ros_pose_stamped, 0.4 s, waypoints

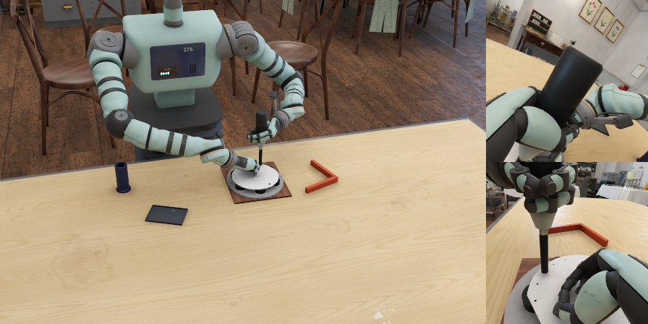R 395 177 31, -56 32 -77, 50 87 0, 0, tips 15 33 90, 16 43 91, 6 36 59. L 368 181 143, -7 -96 -26, -100 6 4, 0, tips 16 -41 101, 20 -50 103, 4 -39 102. Base. Camera 1896 -301 1050, -81 25 -53, 28 96 2
right_pose: {position: {x: 0.3948, y: 0.1770, z: 0.0307}, orientation: {x: -0.242, y: -0.908, z: -0.088, w: 0.330}}
right_gripper: {position: 0.0000}
right_thumb: {thumb_x: 0.0146, thumb_y: 0.0333, thumb_z: 0.0905}
right_index: {index_x: 0.0160, index_y: 0.0430, index_z: 0.0911}
right_middle: {middle_x: 0.0057, middle_y: 0.0364, middle_z: 0.0587}
left_pose: {position: {x: 0.3680, y: 0.1809, z: 0.1430}, orientation: {x: 0.553, y: -0.569, z: 0.403, w: 0.455}}
left_gripper: {position: 0.0000}
left_thumb: {thumb_x: 0.0161, thumb_y: -0.0411, thumb_z: 0.1007}
left_index: {index_x: 0.0196, index_y: -0.0502, index_z: 0.1033}
left_middle: {middle_x: 0.0043, middle_y: -0.0391, middle_z: 0.1016}
base: {forward: 0.0000, left: 0.0000, turn_left: 0.000}

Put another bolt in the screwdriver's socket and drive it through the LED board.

right_pose: {position: {x: 0.3952, y: 0.1773, z: 0.0306}, orientation: {x: -0.242, y: -0.908, z: -0.088, w: 0.330}}
right_thumb: {thumb_x: 0.0146, thumb_y: 0.0343, thumb_z: 0.0897}
right_index: {index_x: 0.0162, index_y: 0.0424, index_z: 0.0906}
right_middle: {middle_x: 0.0057, middle_y: 0.0365, middle_z: 0.0589}
left_pose: {position: {x: 0.3682, y: 0.1809, z: 0.1367}, orientation: {x: 0.551, y: -0.564, z: 0.405, w: 0.462}}
left_thumb: {thumb_x: 0.0149, thumb_y: -0.0487, thumb_z: 0.0969}
left_index: {index_x: 0.0189, index_y: -0.0465, index_z: 0.1022}
left_middle: {middle_x: 0.0042, middle_y: -0.0373, middle_z: 0.1003}
base: {forward: 0.0000, left: -0.0002, turn_left: 0.000}
